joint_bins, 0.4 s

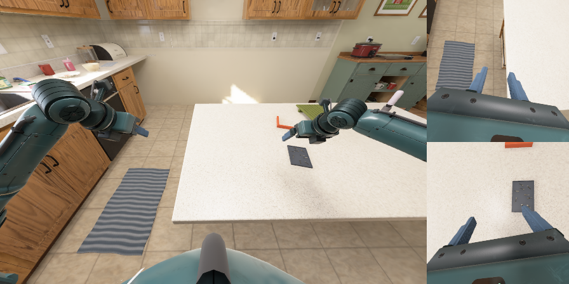R joints 78 66 -76 105 63 -67 -137, 560 -336 185, 58 -1 -82, -2 -100 -1, 100. L joints 49 51 -26 125 55 -97 -144, 491 246 262, 64 -11 -76, -17 -98 0, 45. Torso joints 346. Base. Head 0 39. Camera 115 0 525, 78 0 -63, 0 -100 0

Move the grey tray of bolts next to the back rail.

117 108 124 64 129 143 113 255 128 128 128 128 128 128 128 104 128 128 128 128 128 128
